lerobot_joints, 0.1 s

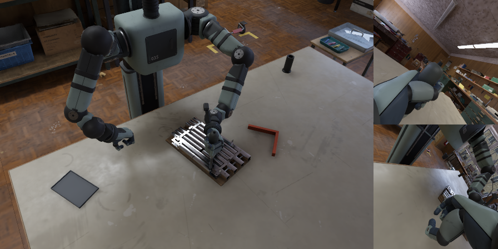R joints 130 14 -40 107 -63 -40 -111, 374 -307 89, 7 2 -100, -26 97 0, 5, tips 15 27 90, 15 52 92, 5 36 62, -8 34 55. L joints 87 9 45 79 -51 36 -1, 604 -113 178, 25 -96 9, -96 -26 -9, 0, tips 31 -55 86, 16 -28 62, 5 -27 61, -7 -24 56. Torso joints 655. Base. Camera 1101 -506 939, -59 38 -71, 54 84 1
{"right_j1.pos": 130.4, "right_j2.pos": 14.1, "right_j3.pos": -39.7, "right_j4.pos": 106.9, "right_j5.pos": -63.0, "right_j6.pos": -40.3, "right_j7.pos": -111.1, "right_grip.pos": 6, "right_thumb_x.pos": 14.6, "right_thumb_y.pos": 26.8, "right_thumb_z.pos": 90.2, "right_index_x.pos": 14.8, "right_index_y.pos": 52.2, "right_index_z.pos": 91.6, "right_middle_x.pos": 5.3, "right_middle_y.pos": 36.4, "right_middle_z.pos": 62.0, "right_ring_x.pos": -8.3, "right_ring_y.pos": 33.9, "right_ring_z.pos": 55.1, "left_j1.pos": 86.8, "left_j2.pos": 8.7, "left_j3.pos": 44.9, "left_j4.pos": 79.3, "left_j5.pos": -51.2, "left_j6.pos": 36.0, "left_j7.pos": -0.6, "left_grip.pos": 0, "left_thumb_x.pos": 30.9, "left_thumb_y.pos": -54.8, "left_thumb_z.pos": 85.5, "left_index_x.pos": 16.3, "left_index_y.pos": -28.4, "left_index_z.pos": 61.6, "left_middle_x.pos": 4.8, "left_middle_y.pos": -27.2, "left_middle_z.pos": 61.2, "left_ring_x.pos": -7.3, "left_ring_y.pos": -24.3, "left_ring_z.pos": 56.4, "t1.pos": 654.7, "forward.pos": 0.0, "left.pos": 0.0, "turn_left.pos": 0.0}

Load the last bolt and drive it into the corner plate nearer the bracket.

{"right_j1.pos": 130.4, "right_j2.pos": 14.2, "right_j3.pos": -39.5, "right_j4.pos": 106.7, "right_j5.pos": -63.0, "right_j6.pos": -40.4, "right_j7.pos": -110.9, "right_grip.pos": 6, "right_thumb_x.pos": 14.7, "right_thumb_y.pos": 26.7, "right_thumb_z.pos": 90.1, "right_index_x.pos": 14.7, "right_index_y.pos": 52.3, "right_index_z.pos": 91.6, "right_middle_x.pos": 5.3, "right_middle_y.pos": 36.8, "right_middle_z.pos": 61.7, "right_ring_x.pos": -8.3, "right_ring_y.pos": 34.3, "right_ring_z.pos": 55.2, "left_j1.pos": 86.2, "left_j2.pos": 8.5, "left_j3.pos": 44.7, "left_j4.pos": 78.7, "left_j5.pos": -51.2, "left_j6.pos": 35.8, "left_j7.pos": -0.4, "left_grip.pos": 0, "left_thumb_x.pos": 28.8, "left_thumb_y.pos": -60.7, "left_thumb_z.pos": 81.9, "left_index_x.pos": 18.7, "left_index_y.pos": -36.4, "left_index_z.pos": 44.7, "left_middle_x.pos": 4.4, "left_middle_y.pos": -37.3, "left_middle_z.pos": 47.2, "left_ring_x.pos": -8.8, "left_ring_y.pos": -36.3, "left_ring_z.pos": 45.4, "t1.pos": 654.4, "forward.pos": 0.0, "left.pos": 0.1, "turn_left.pos": 0.0}
